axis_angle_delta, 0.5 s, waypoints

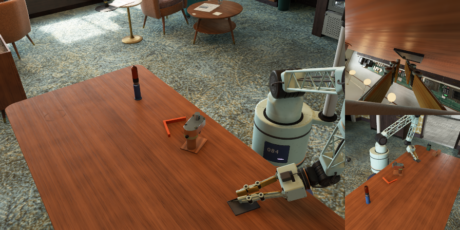R 569 -72 39, 36 -87 -34, 89 43 -16, 19. Base. Camera 1588 110 1161, -74 -35 -57, -39 92 -6

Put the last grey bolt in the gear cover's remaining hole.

position: 0.0 0.0 -1.4; rotation: 0.85 0.12 0.52 0.1
base: 0.0 0.0 0.0
